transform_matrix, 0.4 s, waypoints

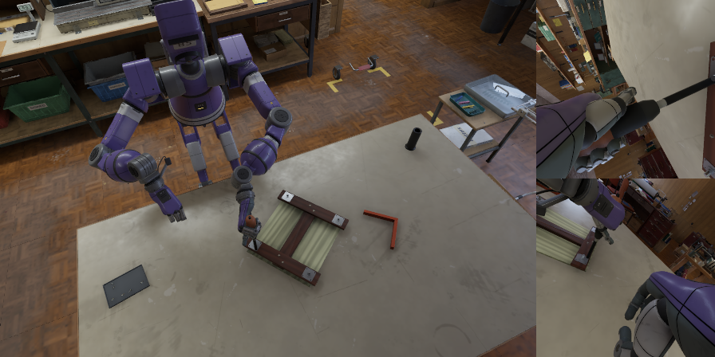R 556 -208 172, 0 -1 -100, 94 34 0, 4, tips 17 33 106, 18 61 108, 7 43 74, -10 40 66. L 759 43 180, 80 50 -33, -50 86 9, 0, tips 66 -96 79, 21 -30 73, 5 -26 65, -11 -25 60. Base. Camera 1226 -67 1119, -59 18 -79, 35 93 -5
right matrix: -0.342 0.940 0.003 0.556 0.940 0.342 -0.015 -0.208 -0.015 -0.002 -1.000 0.172; gripper: 0.004; thumb: 0.017 0.033 0.106; index: 0.018 0.061 0.108; middle: 0.007 0.043 0.074; ring: -0.010 0.040 0.066
left matrix: -0.333 -0.499 0.800 0.759 -0.095 0.862 0.498 0.043 -0.938 0.089 -0.335 0.180; gripper: 0.000; thumb: 0.066 -0.096 0.079; index: 0.021 -0.030 0.073; middle: 0.005 -0.026 0.065; ring: -0.011 -0.025 0.060
base: 0.000 0.000 0.000

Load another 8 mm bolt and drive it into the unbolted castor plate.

right matrix: -0.344 0.939 0.004 0.555 0.939 0.344 -0.016 -0.208 -0.016 -0.002 -1.000 0.172; thumb: 0.018 0.032 0.107; middle: 0.006 0.042 0.074; ring: -0.010 0.040 0.065
left matrix: -0.337 -0.498 0.799 0.759 -0.096 0.862 0.497 0.042 -0.937 0.090 -0.338 0.181; thumb: 0.064 -0.096 0.080; index: 0.021 -0.030 0.069; middle: 0.006 -0.029 0.061; ring: -0.011 -0.028 0.055
